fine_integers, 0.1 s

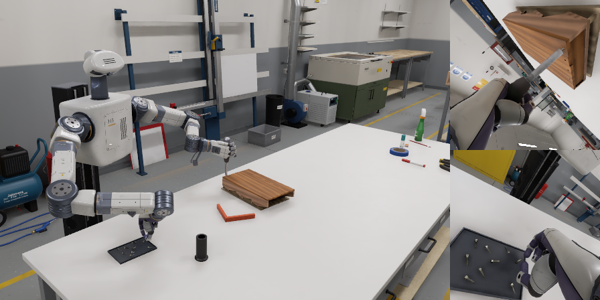R 430 -264 22, -9 -4 -100, -80 60 5, 1, tips 18 35 106, 18 59 108, 6 44 74, -10 40 66, -21 39 59. L 539 373 188, 41 91 -7, -89 41 19, 0, tips 35 -64 103, 20 -38 68, 5 -36 69, -9 -30 67, -21 -29 65. Base. Camera 1168 -1323 815, -35 88 -33, 92 38 3
43043,-26427,2242,13670,-27199,-96,111,1787,3516,10606,1841,5896,10769,609,4360,7443,-963,4020,6575,-2113,3901,5941,53879,37308,18782,-8031,15453,10112,0,3514,-6399,10317,2009,-3774,6789,509,-3642,6851,-890,-2997,6661,-2116,-2866,6517,0,0,0

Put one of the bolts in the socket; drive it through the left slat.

43083,-26417,2214,13665,-27191,-107,105,1793,3524,10606,1842,5856,10767,599,4361,7454,-966,4018,6563,-2101,3895,5937,53894,37311,18089,-7952,15423,10188,0,3443,-6584,10216,2092,-4454,5759,478,-4240,5741,-1022,-4088,5256,-2200,-4077,4646,-5,-17,-2
